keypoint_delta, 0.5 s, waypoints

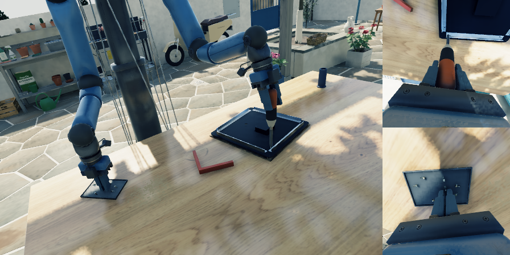R -410 558 649, 0 100 0, 99 0 -10, 7. L 220 370 740, 18 95 -25, 82 -1 57, 39. Base. Camera 1342, -8 49 87, 99 16 0

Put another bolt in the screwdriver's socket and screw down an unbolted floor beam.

R498510501505500499496500499 L500505500492500495508500506 B500500500
